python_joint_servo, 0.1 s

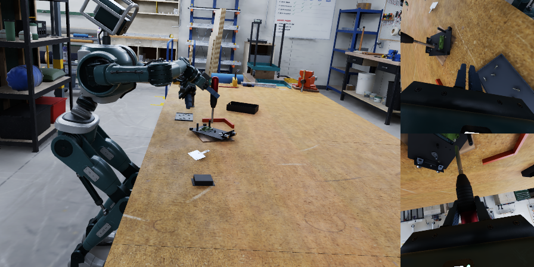R joints 99 34 -92 115 -134 74 -101, 545 -63 189, 78 14 -61, -17 98 0, 34. L joints 55 64 -59 117 -77 56 -105, 423 138 82, 14 -72 -68, -49 55 -68, 8. Torso joints 261. Base. Camera 434 -1713 511, 3 95 -30, 100 -1 6
right.servo_j([1.726, 0.590, -1.612, 2.008, -2.330, 1.296, -1.765])
right.gripper.move(0.034)
left.servo_j([0.960, 1.113, -1.026, 2.049, -1.351, 0.974, -1.835])
left.gripper.move(0.008)
torso.move(0.261)
base.move(0.000, 0.000, 0.000)

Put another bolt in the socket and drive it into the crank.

right.servo_j([1.793, 0.567, -1.562, 2.018, -2.244, 1.357, -1.775])
right.gripper.move(0.000)
left.servo_j([1.030, 1.096, -1.053, 2.073, -1.460, 1.140, -2.018])
left.gripper.move(0.018)
